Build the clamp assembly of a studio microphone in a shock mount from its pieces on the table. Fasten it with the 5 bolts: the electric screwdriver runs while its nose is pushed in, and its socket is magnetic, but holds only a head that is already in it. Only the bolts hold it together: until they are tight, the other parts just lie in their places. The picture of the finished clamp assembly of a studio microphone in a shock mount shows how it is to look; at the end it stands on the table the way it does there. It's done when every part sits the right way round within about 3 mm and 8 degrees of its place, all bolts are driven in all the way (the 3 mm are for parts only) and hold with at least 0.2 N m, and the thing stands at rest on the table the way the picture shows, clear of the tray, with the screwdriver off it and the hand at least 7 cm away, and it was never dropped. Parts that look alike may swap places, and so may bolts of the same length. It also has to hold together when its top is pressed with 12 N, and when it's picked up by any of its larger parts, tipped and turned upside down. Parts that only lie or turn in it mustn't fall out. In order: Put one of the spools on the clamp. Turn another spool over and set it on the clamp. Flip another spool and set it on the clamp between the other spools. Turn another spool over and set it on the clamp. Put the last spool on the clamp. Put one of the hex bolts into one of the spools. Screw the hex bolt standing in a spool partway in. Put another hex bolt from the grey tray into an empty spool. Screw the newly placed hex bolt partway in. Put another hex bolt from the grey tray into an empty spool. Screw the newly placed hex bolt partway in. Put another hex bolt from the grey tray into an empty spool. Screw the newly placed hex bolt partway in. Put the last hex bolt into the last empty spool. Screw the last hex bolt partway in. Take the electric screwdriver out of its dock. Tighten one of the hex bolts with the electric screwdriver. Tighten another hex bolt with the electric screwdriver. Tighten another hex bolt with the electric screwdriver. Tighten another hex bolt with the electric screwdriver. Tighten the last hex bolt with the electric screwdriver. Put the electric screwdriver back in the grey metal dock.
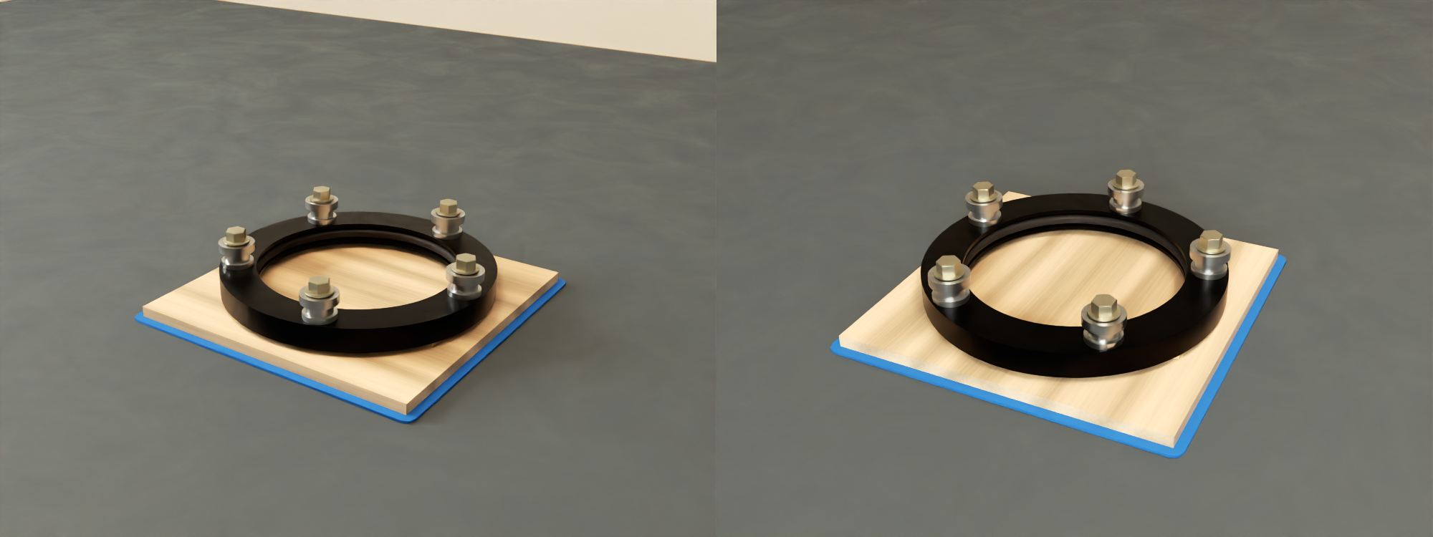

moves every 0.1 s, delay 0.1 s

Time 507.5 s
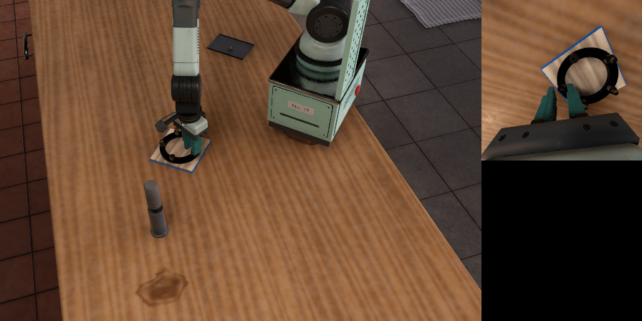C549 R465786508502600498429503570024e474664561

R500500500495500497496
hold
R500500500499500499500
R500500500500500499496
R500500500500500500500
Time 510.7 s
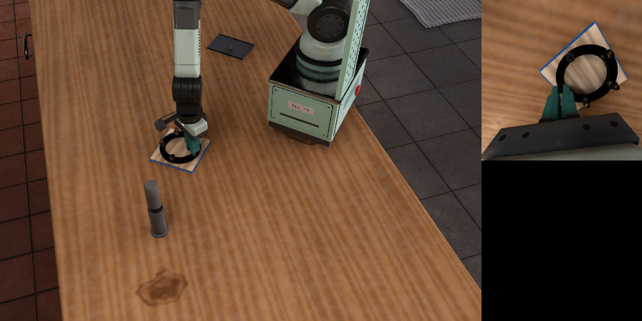C549 R465786508500600500445500584008e476659551

R500502500500546500500
R500502500500550500500
R500501500500550500500
R500502500500549500500
R500502500500549500500
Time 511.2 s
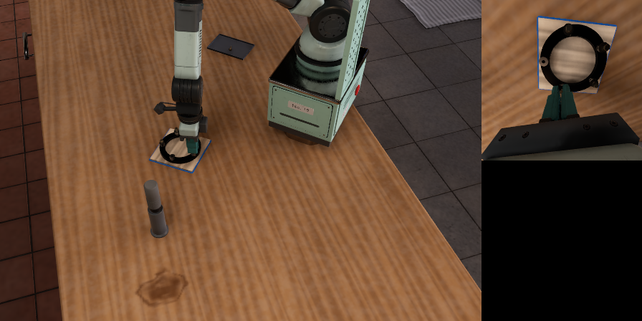C549 R465786508500600500533500594007e479655543

R500502500500550500500
R500502500500550500500
R500502500500549500500
R500501500500549500500
R500502500500549500500
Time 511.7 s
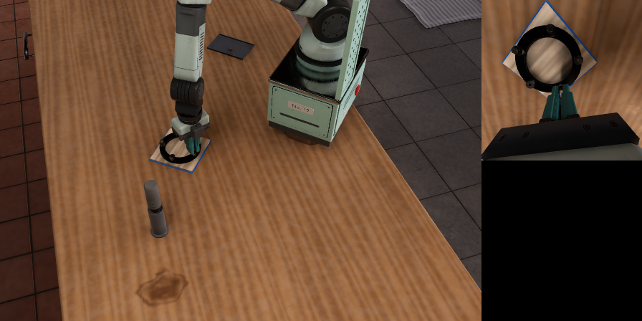C549 R465786508500600500591500542007e482652534

R500502500500550500500
R500502500500549500500
R500501500500550500500
R500501500500550500500
R500502500500550500500
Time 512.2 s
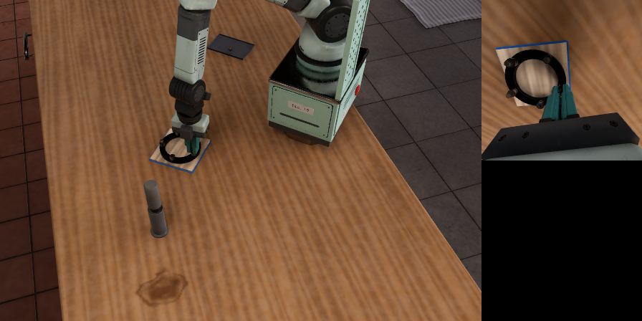C549 R465786508500600500590500456007e485651527

R500502500500548500500
R500502500500548500500
R500502500500550500500
R500501500500550500500
R500501500500549500500
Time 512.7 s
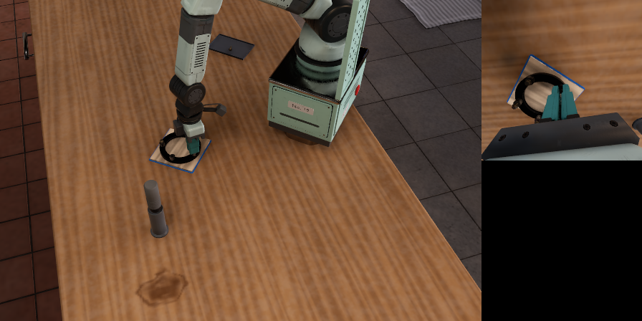C549 R465786508500600500522500403007e488650520

R500502500499548500500
R500502500499549500500
R500501500500550500500
R500501500500549499500
R500501500500548499500
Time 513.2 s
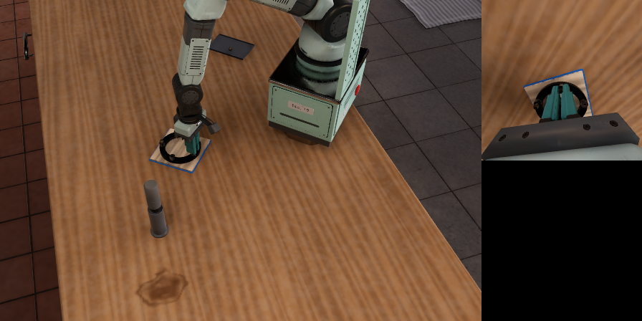C549 R465786508500600500432500427007e491651515

R501501500500548500500
R501501500500549500500
R501501500500550500500
R500501500500548500500
R500501500500548500500
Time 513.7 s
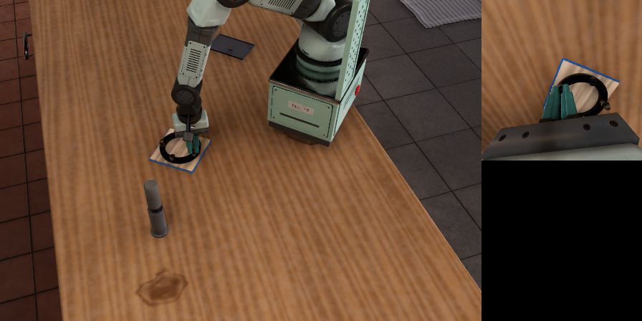C549 R465786508500600500400500497007e494651509

R500501500500549500500
R500500500500549500500
R500500500500548500500
R500500500500548500500
R500501500500548500500
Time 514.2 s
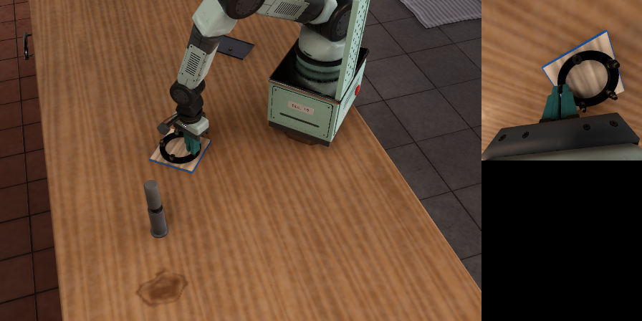C549 R465786508500600499434501575007e499654501

R500500500500547500500
R500500500500544500500
R500500500500536499500
R500500500501526499500
R500501500501515500500
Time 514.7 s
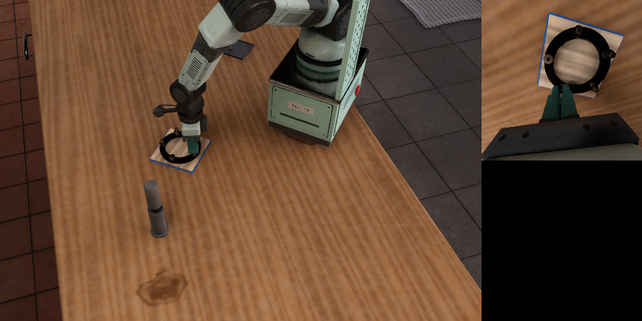C549 R465786508500600499503501600007e503657494

hold
hold
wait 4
R499500500
hold
R499499500
